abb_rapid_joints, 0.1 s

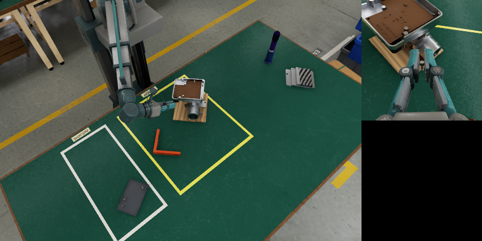R joints 28 81 93 92 59 -106 57, 630 -93 161, 7 89 -45, 98 3 21, 7. Torso joints 635. Base. Camera 1283 -489 1185, -45 31 -84, 62 78 -5
MoveAbsJ [27.7,80.8,92.6,92.4,59.0,-106.1,57.2], vmax, fine, tool0;
g_MoveTo 6.8;
Set_torso [635.0];
Set_base [0.0,0.0,0.0];

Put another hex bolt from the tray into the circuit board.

MoveAbsJ [26.1,78.5,77.6,77.5,66.8,-106.0,66.7], vmax, fine, tool0;
g_MoveTo 0.1;
Set_base [0.0,0.2,0.0];
